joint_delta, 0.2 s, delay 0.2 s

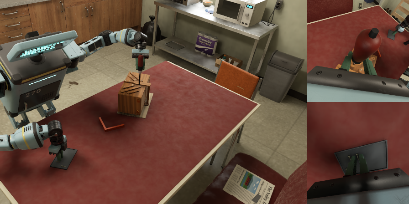R joints 90 31 -69 102 66 -99 33, 493 -132 18, 0 0 -100, -53 85 0, 11. L joints 91 104 -45 95 133 -73 -48, 434 530 324, 53 -50 -68, -68 -73 0, 33. Torso joints 360. Base. Camera 1482 -586 1174, -51 63 -59, 73 68 8

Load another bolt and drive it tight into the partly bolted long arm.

R498500499498497503499500 L501505492502506506493490
